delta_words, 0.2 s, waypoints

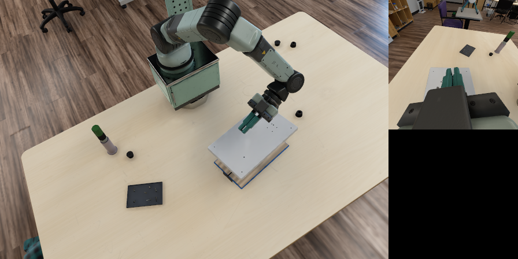R 61 834 542, -72 44 -53, -66 -23 71, 6. Camera 1084, -11 83 55, 99 13 0

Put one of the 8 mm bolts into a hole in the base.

R right 41 down 10 away 28 tipnear 9 ccw 2 tipleft 1 close 6
